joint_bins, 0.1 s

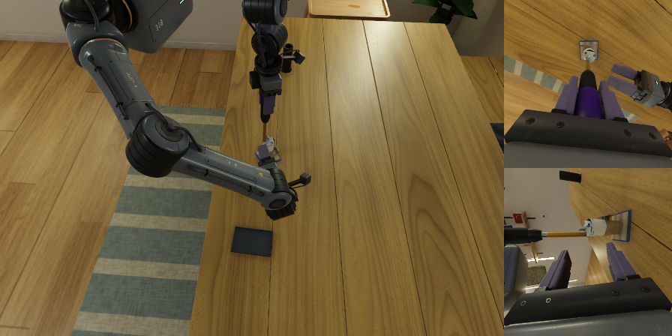R joints 77 40 -118 71 -37 74 -89, 437 -171 111, -46 83 -31, 38 -13 -92, 60. L joints 100 -4 -95 89 -84 10 38, 406 -94 246, 0 0 -100, 58 -82 0, 35. Torso joints 735. Base. Camera 617 -759 918, -21 54 -81, 93 36 0

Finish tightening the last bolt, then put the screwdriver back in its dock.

128 128 128 128 128 128 128 162 127 128 127 128 129 127 128 68 128 128 128 128
